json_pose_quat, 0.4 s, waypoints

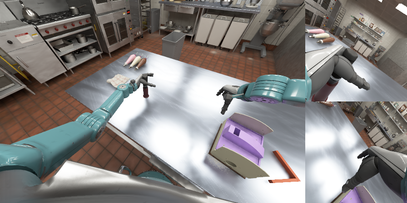R 517 -259 210, 0 0 -100, 100 0 0, 71, tips 15 -12 123, 15 106 124, 7 43 74. L 692 124 154, 32 -92 -21, -95 -32 -6, 96, tips 15 10 123, 21 -104 125, 4 -104 125. Base. Head 11 51. Camera 137 15 614, 62 12 -78, 20 -98 0
{"right": {"position": [0.517, -0.259, 0.210], "rotation": [0.000, 0.706, 0.708, 0.001], "gripper": 0.071, "thumb": [0.015, -0.012, 0.123], "index": [0.015, 0.106, 0.124], "middle": [0.007, 0.043, 0.074]}, "left": {"position": [0.692, 0.124, 0.154], "rotation": [0.350, 0.620, -0.468, 0.524], "gripper": 0.096, "thumb": [0.015, 0.010, 0.123], "index": [0.021, -0.104, 0.125], "middle": [0.004, -0.104, 0.125]}, "base": [0.000, 0.000, 0.000], "head": [0.197, 0.892]}

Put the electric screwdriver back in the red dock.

{"right": {"index": [0.015, 0.105, 0.124]}, "left": {"position": [0.665, 0.220, 0.172], "thumb": [0.015, 0.011, 0.123]}}
